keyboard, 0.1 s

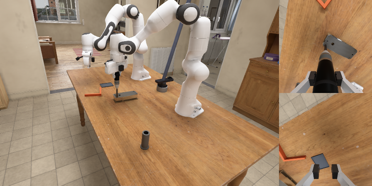R -432 460 1388, -1 100 -1, -9 0 100, 24. L -137 407 1064, 1 100 0, 56 0 83, 37. Camera 630, 3 45 89, 100 -6 0

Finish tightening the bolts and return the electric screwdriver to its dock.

L> d1 r4 x10
